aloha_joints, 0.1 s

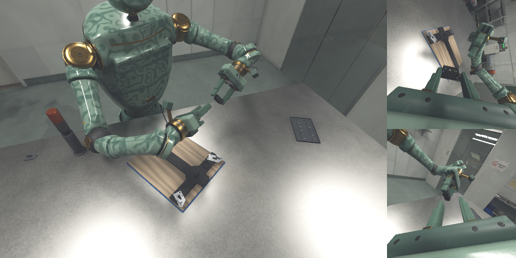R joints 65 21 -30 85 145 -88 -75, 572 -24 198, -16 99 -4, 75 15 64, 35. L joints 73 46 -45 108 128 -76 40, 545 90 167, 7 -86 -50, -53 -46 71, 44. Torso joints 162. Base. Camera 923 -396 643, -50 46 -73, 68 73 0
[1.281, 0.801, -0.785, 1.879, 2.232, -1.325, 0.690, 0.40, 1.127, 0.370, -0.516, 1.485, 2.534, -1.532, -1.316, 0.32, 0.162, 0.000, 0.000, 0.000]

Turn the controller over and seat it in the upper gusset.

[1.163, 0.685, -0.668, 1.791, 2.334, -1.243, 0.429, 0.31, 1.126, 0.370, -0.516, 1.484, 2.535, -1.532, -1.316, 0.32, 0.162, 0.000, 0.000, 0.000]
